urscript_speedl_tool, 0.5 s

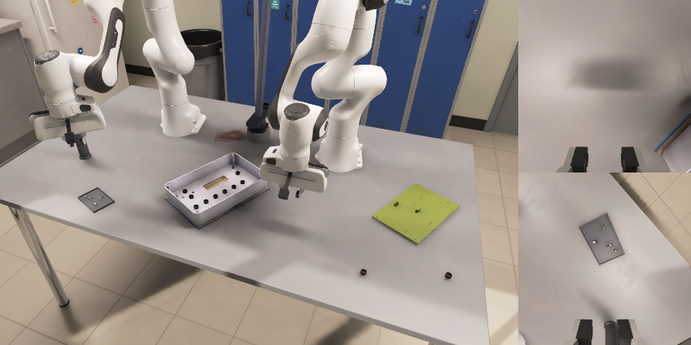R -591 660 1067, 1 100 0, -93 1 -37, 21. L 96 760 928, 0 100 1, -94 0 34, 29. Camera 880, 0 59 81, 100 1 0

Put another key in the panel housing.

speedl(in_tool([0.000, 0.000, 0.000, 0.00, 0.00, 0.00]), a=5) # right
rq_move(189) # right
speedl(in_tool([0.107, -0.196, 0.006, -0.01, -0.01, 0.03]), a=5) # left
rq_move(164) # left
